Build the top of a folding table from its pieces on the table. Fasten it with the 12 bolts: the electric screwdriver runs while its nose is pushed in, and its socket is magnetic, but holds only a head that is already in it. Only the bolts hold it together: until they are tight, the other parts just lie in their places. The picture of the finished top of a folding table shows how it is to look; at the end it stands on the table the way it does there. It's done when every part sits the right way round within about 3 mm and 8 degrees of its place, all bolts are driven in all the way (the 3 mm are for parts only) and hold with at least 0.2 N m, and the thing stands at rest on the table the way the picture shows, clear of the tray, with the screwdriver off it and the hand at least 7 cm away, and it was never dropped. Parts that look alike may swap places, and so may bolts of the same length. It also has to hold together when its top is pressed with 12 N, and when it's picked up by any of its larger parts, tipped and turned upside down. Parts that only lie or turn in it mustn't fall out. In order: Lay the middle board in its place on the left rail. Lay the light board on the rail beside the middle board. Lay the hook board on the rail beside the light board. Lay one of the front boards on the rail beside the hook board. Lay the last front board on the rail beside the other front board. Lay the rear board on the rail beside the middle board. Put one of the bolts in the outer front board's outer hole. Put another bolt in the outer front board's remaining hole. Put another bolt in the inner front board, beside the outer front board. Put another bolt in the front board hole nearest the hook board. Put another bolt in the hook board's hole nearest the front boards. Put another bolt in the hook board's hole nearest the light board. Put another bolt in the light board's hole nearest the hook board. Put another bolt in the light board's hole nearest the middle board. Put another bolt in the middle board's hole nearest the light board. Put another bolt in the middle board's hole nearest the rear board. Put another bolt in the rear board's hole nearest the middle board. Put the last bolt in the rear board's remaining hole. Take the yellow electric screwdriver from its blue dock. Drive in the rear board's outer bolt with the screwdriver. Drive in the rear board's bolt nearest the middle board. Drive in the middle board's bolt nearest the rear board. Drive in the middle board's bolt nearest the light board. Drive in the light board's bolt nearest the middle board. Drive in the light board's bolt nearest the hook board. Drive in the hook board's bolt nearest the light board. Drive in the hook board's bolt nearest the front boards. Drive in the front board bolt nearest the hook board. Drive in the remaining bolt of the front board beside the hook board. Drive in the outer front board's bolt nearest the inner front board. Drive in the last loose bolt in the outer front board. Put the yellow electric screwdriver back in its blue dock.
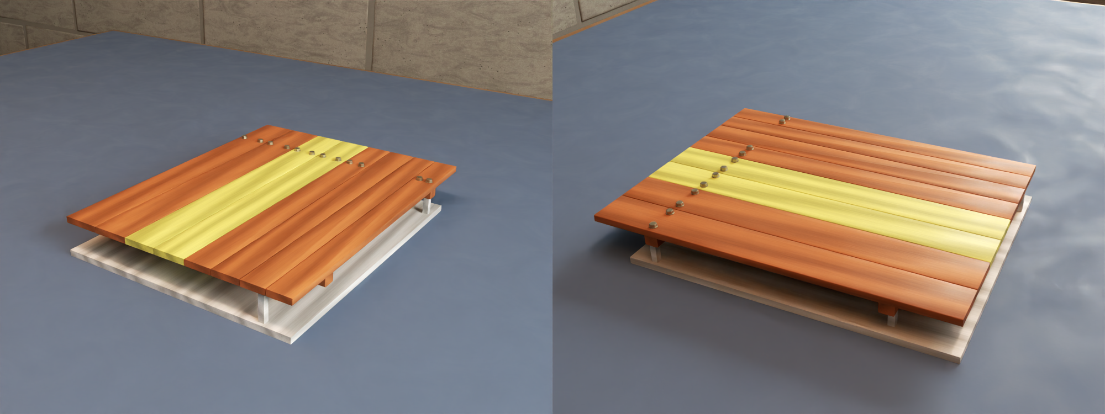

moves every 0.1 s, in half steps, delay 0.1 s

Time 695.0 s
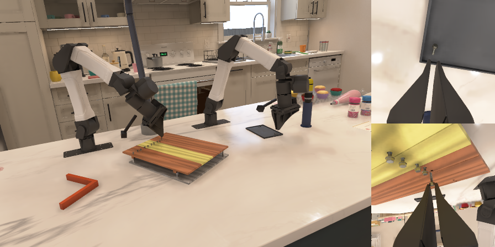C517 R472582497566570527461501592006 L595594515517598508466499594008

hold
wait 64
L502506501
R503504503 L500508500
R503506503 L500512500
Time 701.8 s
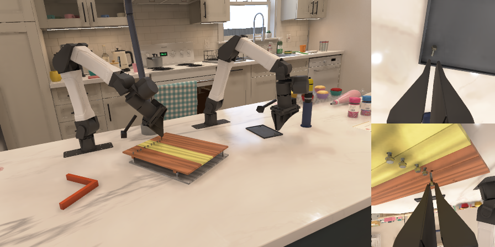C517 R472582497566570528461501592006 L594595515517598508466498594008

R501510503 L500516500
R499512502 L498518499500500500500
R499510502 L497520501
R499510502 L497518501
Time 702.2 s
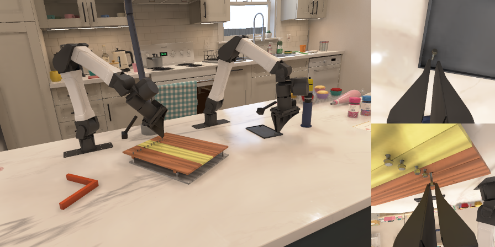C517 R473583497566570528461501592006 L594597515517598507466499594008

R497512501 L498514499
R497512503
hold
R495514502
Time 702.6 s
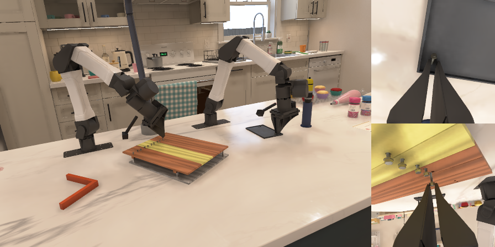C517 R473583497567569527461502592006 L594599515517598508466499594008

hold
hold
hold
hold
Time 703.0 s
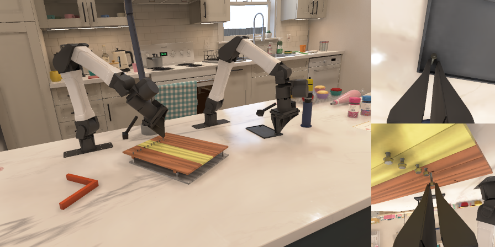C517 R473583497567569527461502592006 L594599515517598508466499594008

hold
hold
hold
hold
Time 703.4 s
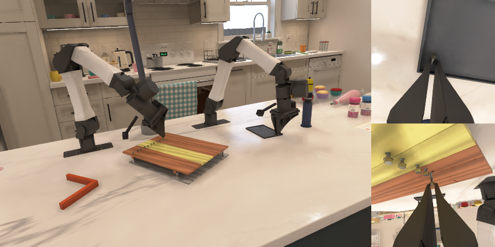C517 R473583497567569527461502592006 L594599515517598508466499594008

hold
hold
R493512501 L498506499500500500497
R496502500501500503500
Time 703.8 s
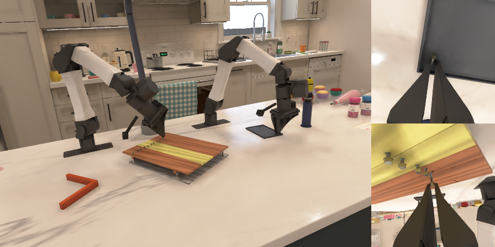C517 R473583497567569527461502592006 L594599515517598507466499594008

R496492498501500498500
R495484496
R492480494
R492486499 L498506499502500501497
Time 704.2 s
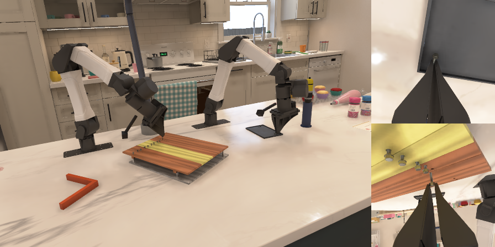C517 R473581496567568527461502592006 L594598515517598507466499594002

R497492503
R500502504
R501512503499500502500 L498506499499500502507
R498514504
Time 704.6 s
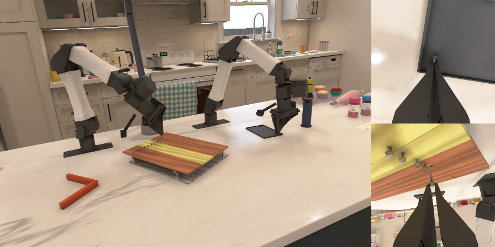C517 R472581497568568527461502592006 L594598515517598508466499594001

R500512506
R498512504 L498508499502500501500
R501510503
R501510503
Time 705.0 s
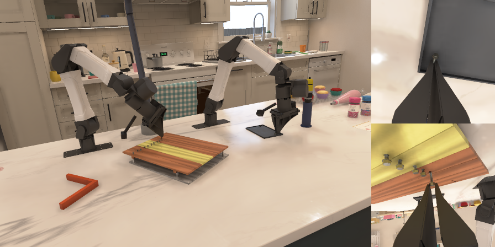C517 R472582497567569528461502592006 L594599515517598507466499594002

hold
R497508501
hold
hold
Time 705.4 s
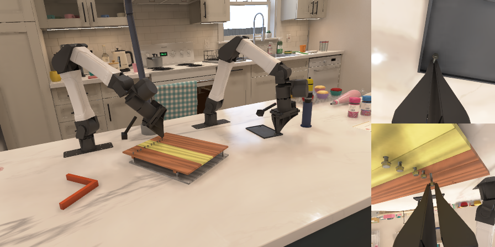C517 R472583497567569527461502592006 L594599515517598507466499594002

hold
hold
hold
hold
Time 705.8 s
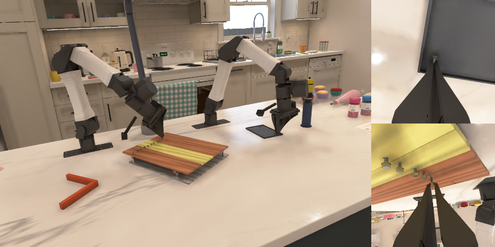C517 R472583498567569527461502592006 L594599515517598507466499594002

hold
hold
hold
hold
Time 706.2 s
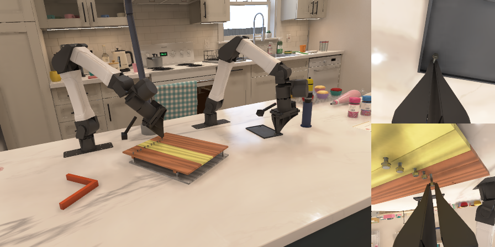C517 R472583498567569527461502592006 L594599515517598507466499594002

hold
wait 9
R498506499500500500500
R499508497
R500508500
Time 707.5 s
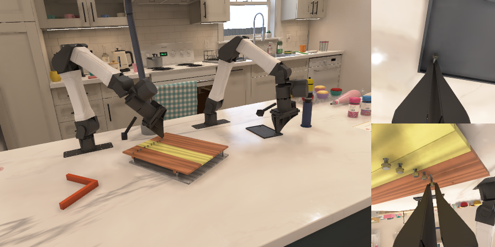C517 R472583497568568527461502592006 L594599515517598507466499594002

R502508501
hold
R501504498500500500514
R501504498501500498505
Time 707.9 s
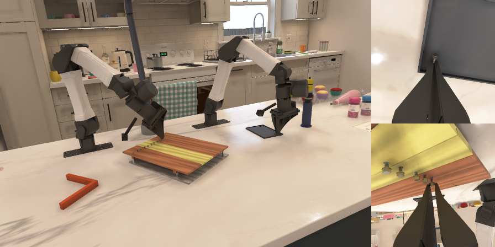C517 R473584497567569527461502592007 L594599515517598507466499594002

R500504500501500498497
hold
R500502500502500501496
hold
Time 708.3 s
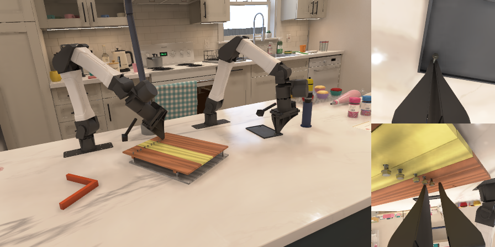C517 R473584497568568527461502592015 L594599515517598507466499594002

R500500500
R500500500500500500500
hold
hold
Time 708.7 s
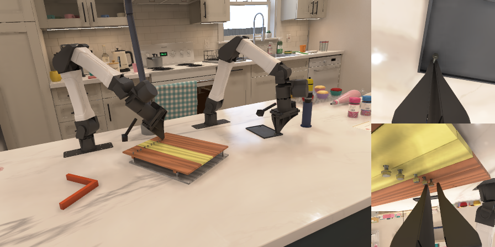C517 R473584497568568528460502592011 L594599515517598507466499594002

hold
hold
hold
hold
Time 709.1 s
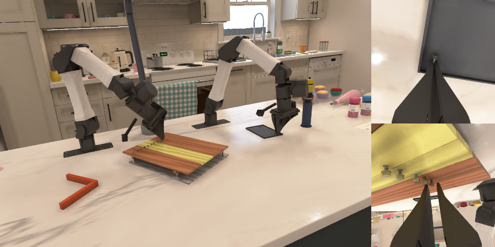C517 R472585497568568528461502592011 L594599515517598507466499594002

hold
hold
hold
hold
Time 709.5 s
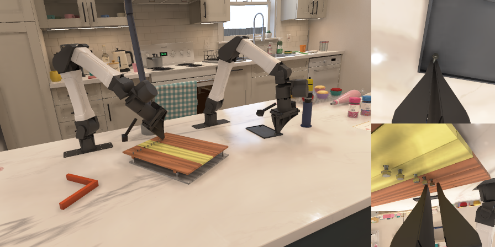C517 R472585497568568528461502592011 L594599515517598507466499594002

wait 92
R500496500 L500502500
R502488501 L500492500500500500500
R509476499500504496500 L498482495498500499500
R522462498499510491500 L492474488496502500500
R539452501499516487500 L480470481494504504500
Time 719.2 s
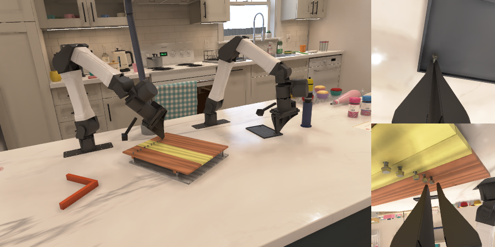C517 R473583497568568527461502592011 L594598515517598507466499594002

R556448506501524483500 L458474470491506511500
R567444511507532479500 L438482461489508517500
R579436513512536472500 L417492455486512524500
R583438513512532470500 L404498454486512529500
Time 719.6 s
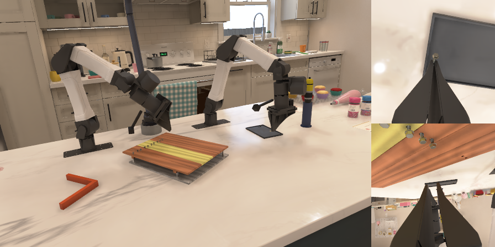C517 R482574498578561516476504597011 L586594510509600502469501595002

R578452515513526475500 L395500461487512531500
R565472516512518481500 L393494466487512531500
R551488513508510486500 L391490470489512532500
R537500509505506493503 L390486474491510533500
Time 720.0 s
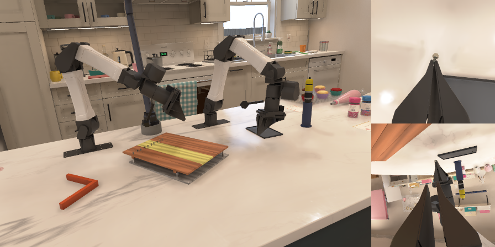C517 R497565501589546505495498600011 L567593501489599492477505597002

R524504504 L389484480492510536500
R516502502 L388482484494510536500
L389480486495510537500
R506498500 L388476493497510538500
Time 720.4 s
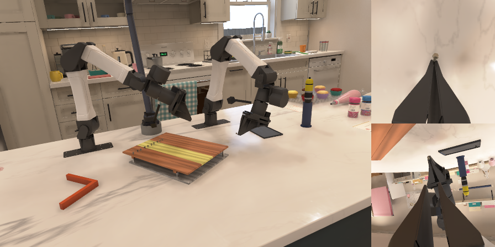C517 R502566502590544504498496600014 L545591496465593488484506598002

L390470498501508539500
L392466505503508540500
L394464510503508540500
L400466517505508539500
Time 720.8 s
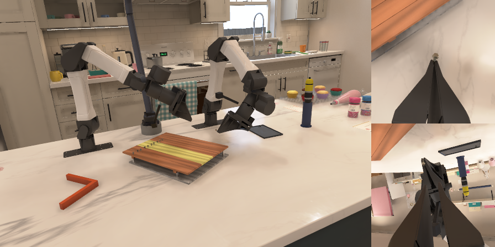C517 R502566502590544504498496600014 L523586495441580490489504599002

L412466520507506535500
L430468518507504529500
L451476514506502522500
L471484507505502513500
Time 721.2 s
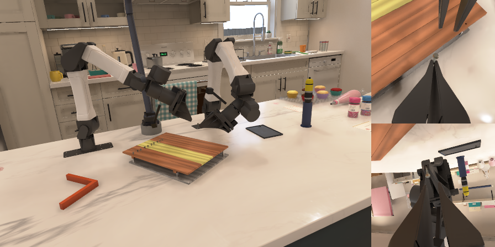C517 R502566502590544504498496600014 L506579498423564496493498600002

L485492505
L494496504501500503500
hold
hold
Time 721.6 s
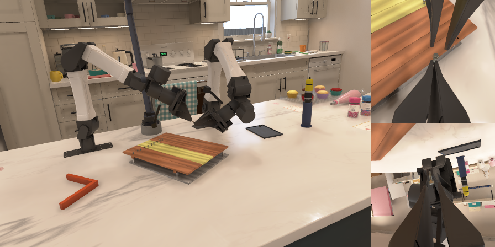C517 R502566502590544504498496600014 L502578499420559498494496600002

hold
hold
L498496499
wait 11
R506498500499500497500
R507498499
R509500495
R510504498501498498500
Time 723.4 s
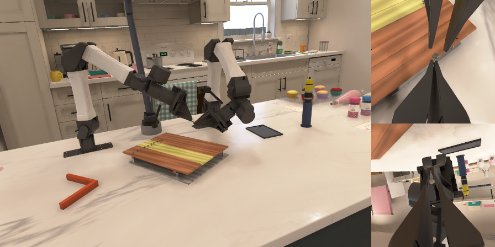C517 R502566501590543504498496600014 L502578499419559498494495600002

R512504498
R512502498
hold
hold
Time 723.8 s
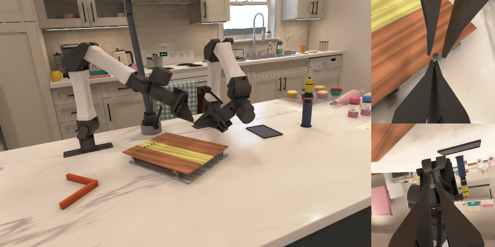C517 R504568502590543505497496600014 L502578499419559498494495600002

hold
R505496498
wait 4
R503496499
R500496500499500497497
hold
R499498497501500498497
hold
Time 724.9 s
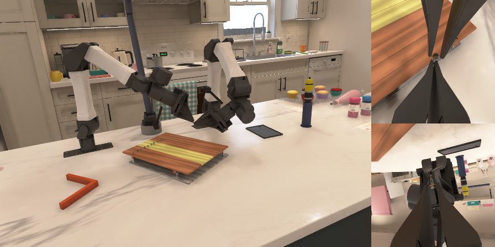C517 R504567502590543505497496600011 L502578499419559498494495600002

R499498502500500500497
hold
hold
R499498497501500498507
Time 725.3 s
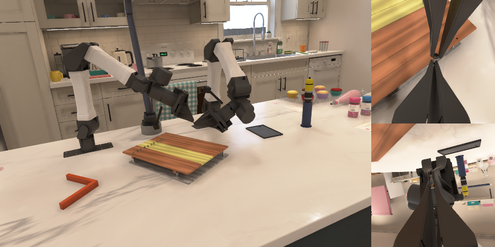C517 R504568502590543505497496600006 L502578499419559498494495600002

hold
hold
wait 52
L498496499499500502515
L498496499499500502507
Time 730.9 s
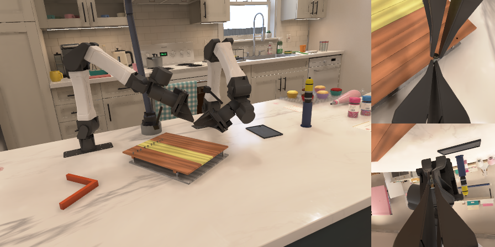C517 R504568501590542505497496600006 L502578499419559498494495600002

hold
hold
R496496498 L502496501500500500500
R492492499 L508496501
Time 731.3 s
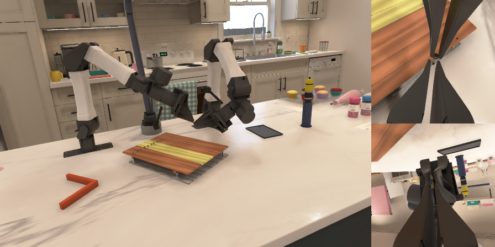C517 R504567501590542505497496600006 L502578499419559498494495600008

R483492499498496499500 L517496501501500498500
R474498506496492505500 L532494502499498493500
R463508517493484512500 L550496506495498485500
R454516526490474520500 L570504508494496478500
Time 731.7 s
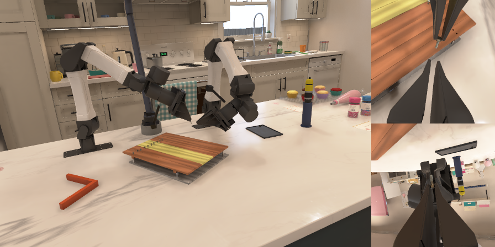C517 R500567502589544508493497600006 L506577500421562497493496600008

R445524533487464525500 L586514512492494468500
R440532540488456528500 L598526519492490462500
R443536537489456526500 L602530525494488456500
R452540526493464523500 L604532530499488456500
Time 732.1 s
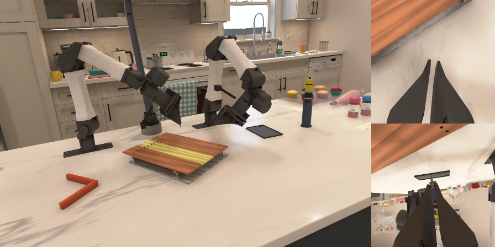C517 R489573509576560525468501595006 L524581503437577490487503599008

R464538513495474517500 L603528539501488457500
R481532505498484510500 L603522545504486458500
R492524499498492504500 L600518550506486459500
R493520495 L601518555510486461500
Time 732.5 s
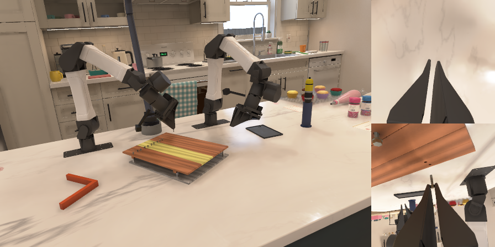C517 R483579512565568534453500589006 L545586510464592487479506598008

L597520564512484462500
R496510498 L590516570514484462500
L584510574517482464500
L581504577519482465500
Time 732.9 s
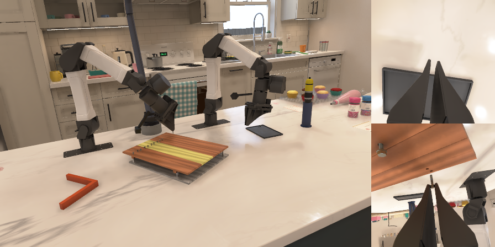C517 R483581511565568534453500588006 L564589523490599493470504595008

L574504578520482467500
L561506573518484473500
L546512560515486480500
L529524545512490488500
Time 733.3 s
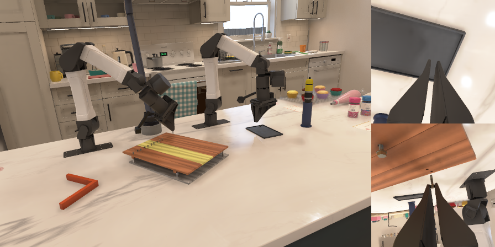C517 R483581511565568534453500588006 L578591537511599506459499591008

L515528526508494492500
L505524513
L502516505
L500510504502500501500
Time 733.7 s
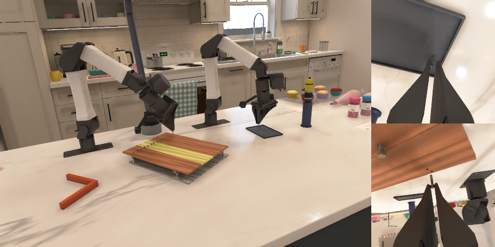C517 R483581511565568534453500588006 L581595542516598510455498590008

hold
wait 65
R501504498 L499504502502502501500
L496506498501506503500
R501502498501500498500 L496510498499510502500
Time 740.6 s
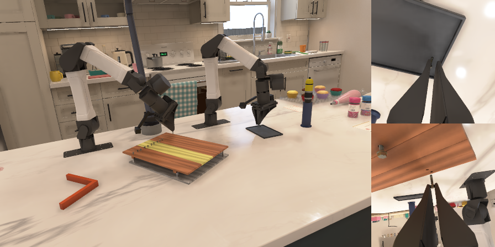C517 R483581511565568534453500588006 L580595542516598511456497590008

R502504496 L499512497499514502500
R500508496500498500500 L501514498499514502500
R499508497 L502516496500512500500
R499508497 L500514496500508500500
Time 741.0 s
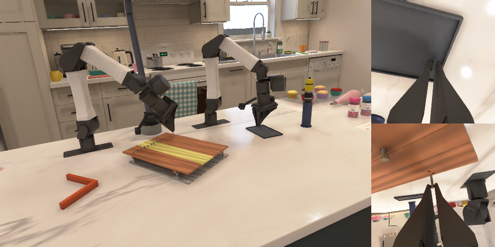C517 R483582511565568534453500588006 L580597542515598509463497593008

R499508497 L500514496
R499510497
R498510499
R498508499
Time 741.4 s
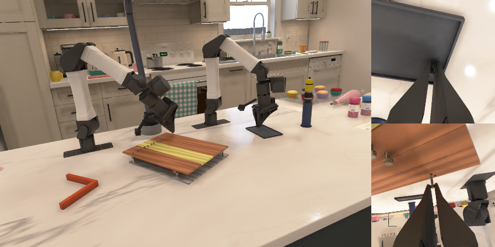C517 R483583510565568534453500588006 L581598541516598509466497594008

R498508499
hold
hold
hold
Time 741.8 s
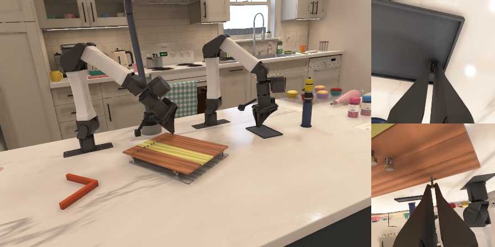C517 R482583510565568535453500588006 L581598541516598509466497594008

hold
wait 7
R500506500 L499508497499502502497
hold
R500508500
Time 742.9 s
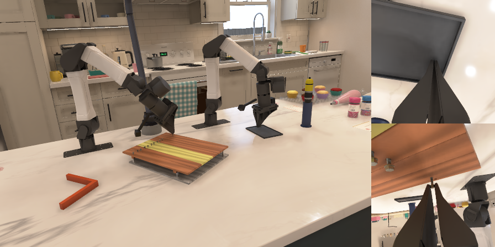C517 R483584510565568535453500588006 L581598541516598508466497594002

R501510503
L498508499500500500497
R500506500
R500504500500500500514
